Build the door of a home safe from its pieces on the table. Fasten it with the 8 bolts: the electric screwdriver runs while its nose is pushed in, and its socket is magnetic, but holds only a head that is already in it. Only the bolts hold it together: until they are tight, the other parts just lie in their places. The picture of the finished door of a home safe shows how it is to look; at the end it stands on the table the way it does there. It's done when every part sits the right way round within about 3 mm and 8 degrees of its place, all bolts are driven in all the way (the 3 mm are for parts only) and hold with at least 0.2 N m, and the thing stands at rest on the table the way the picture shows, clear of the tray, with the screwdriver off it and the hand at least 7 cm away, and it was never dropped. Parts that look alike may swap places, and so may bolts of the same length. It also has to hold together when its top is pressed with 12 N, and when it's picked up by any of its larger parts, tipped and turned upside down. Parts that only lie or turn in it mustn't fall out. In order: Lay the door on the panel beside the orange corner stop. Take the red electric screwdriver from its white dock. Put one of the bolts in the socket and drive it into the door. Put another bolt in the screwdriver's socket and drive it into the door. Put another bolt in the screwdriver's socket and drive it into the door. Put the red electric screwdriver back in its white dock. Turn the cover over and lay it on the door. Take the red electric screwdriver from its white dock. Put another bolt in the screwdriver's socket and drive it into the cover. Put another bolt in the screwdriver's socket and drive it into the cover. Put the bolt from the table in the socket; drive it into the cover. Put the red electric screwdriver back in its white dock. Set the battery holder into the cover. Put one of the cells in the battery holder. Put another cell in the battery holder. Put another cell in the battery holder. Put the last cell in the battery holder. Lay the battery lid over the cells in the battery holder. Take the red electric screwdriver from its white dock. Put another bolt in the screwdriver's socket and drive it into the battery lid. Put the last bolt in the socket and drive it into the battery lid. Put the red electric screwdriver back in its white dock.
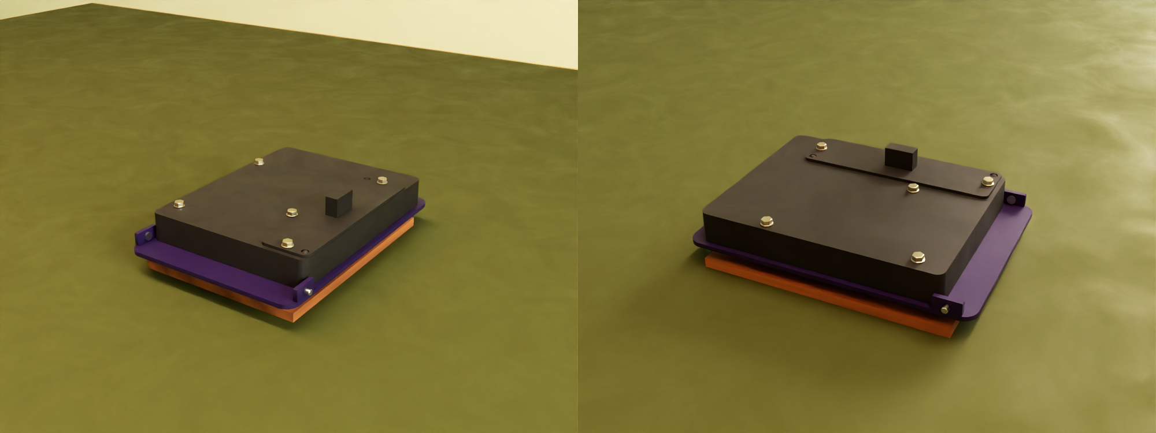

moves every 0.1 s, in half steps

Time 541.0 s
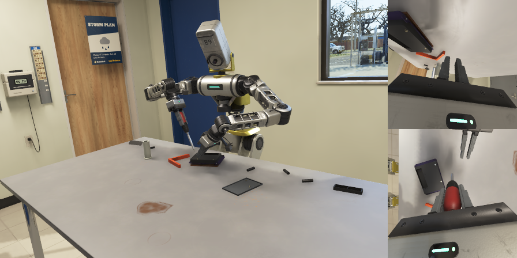C514 R484584614527593477460489409030e436548689 L500615583450577540436499423014e596573585

R584510550519500523500 L587504426472500465504e524462491
R586512550519500521500e540466450 L589504424470500463500
R584514548521500521500 L591506424472500463503
R576508540517500521500 L590498422470500465500
R566518537515498517500 L591504426472500465500
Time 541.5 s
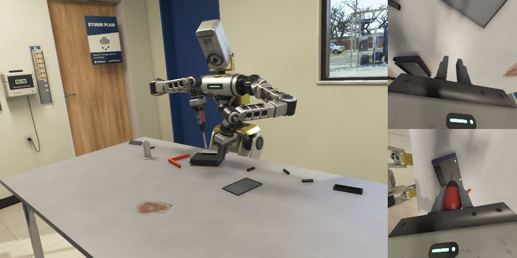C514 R506587627507600494462497408030e447540676 L524616563478596518436500423020e601563584

R547522528511500512500 L579500432474500467500
R531526519506500508500 L565500443479500473500
R516530509504500504500 L546500460483500481500
R508528504 L529500473489500486500
R502520500 L513500487
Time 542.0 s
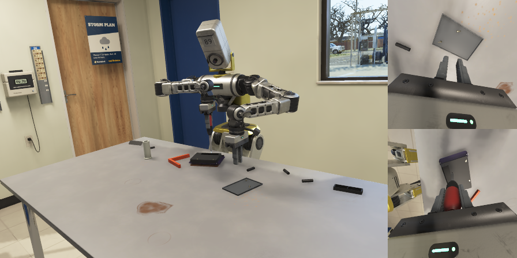C514 R514594631500600500462500408030e454541670 L540616550499600501437500423020e603561584

R500512500 L504500496498502498500
hold
hold
hold
hold
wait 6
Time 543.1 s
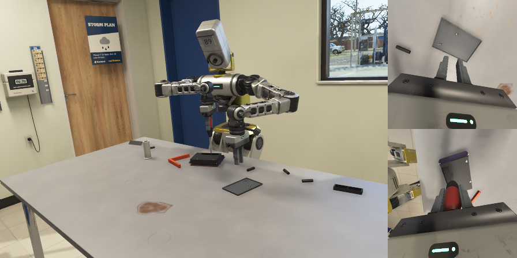C514 R514596631500600500462500408030e453542670 L540616549500600500436500423020e603561584

hold
hold
R500500500
hold
hold
R500498500
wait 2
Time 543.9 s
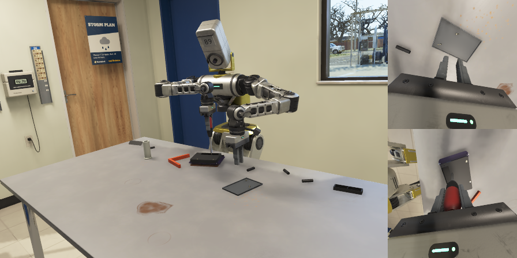C514 R514596631500600500462500408030e453543670 L540616549500600500436500423020e603561584

hold
hold
hold
hold
hold
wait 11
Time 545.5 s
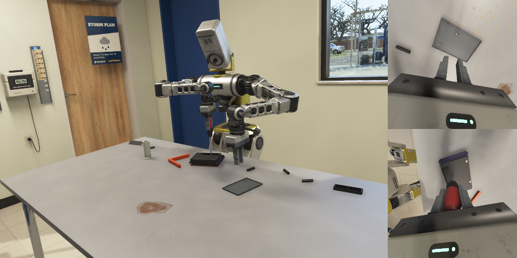C514 R514596631500600500462500408030e453542670 L540616549500600500436500423020e603561584

hold
hold
hold
hold
hold
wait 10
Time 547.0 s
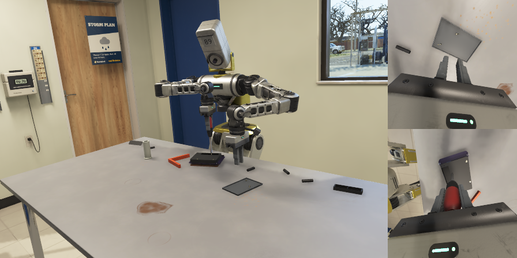C514 R514596631500600500462500408030e453542670 L540616549500600500436500423020e603561584

hold
hold
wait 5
R500502500
R500504500
R500506500
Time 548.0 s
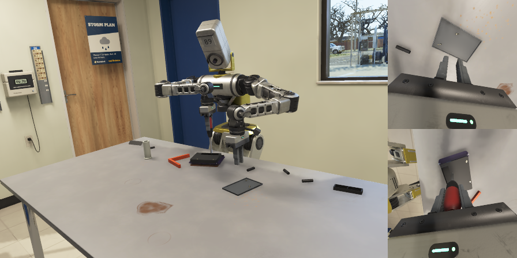C514 R514597631500600500462500408030e453543670 L540616549500600500436500423020e603561584

hold
R500502500
hold
hold
hold
R502498500
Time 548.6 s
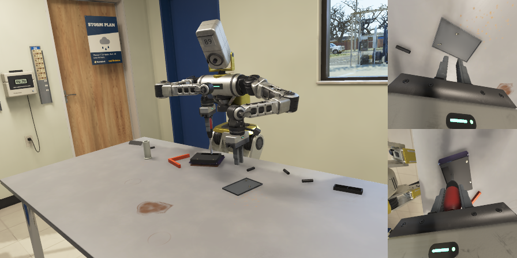C514 R514598631500600500462500408030e453543670 L540616549500600500436500423020e603561584

hold
hold
R500500498
hold
R500500500
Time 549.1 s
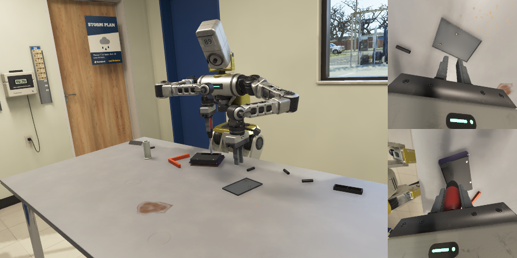C514 R514598631500600500462500408030e454543670 L540616549500600500436500423020e603561584

R500502500
R500504500
hold
hold
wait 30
R500502500
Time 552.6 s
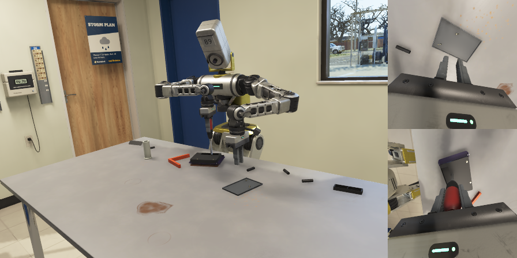C514 R514598631500600500462500408030e454544670 L540616549500600500436500423020e603561584

R500506500
R500508500
R500512500
R500512500
R500512500
